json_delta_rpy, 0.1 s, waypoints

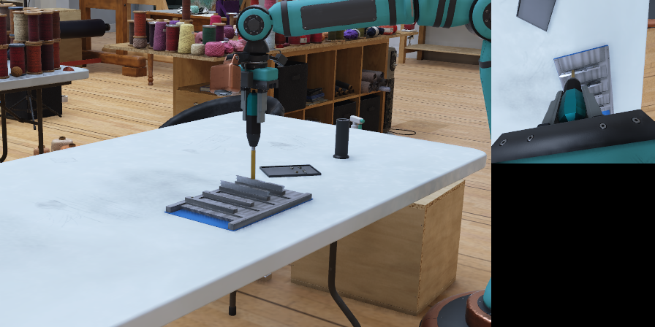R 652 348 195, -2 0 -100, -100 6 2, 34. Base. Camera -409 1958 572, 54 -80 -25, -83 -56 2

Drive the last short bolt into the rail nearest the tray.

{"arm": {"position": {"x": -0.5, "y": -0.3, "z": 1.0}, "rotation": {"roll": -0.4, "pitch": -0.4, "yaw": 0.4}, "grip": 0.00}, "base": {"forward": 0.3, "left": -0.6, "turn_left": 0.0}}
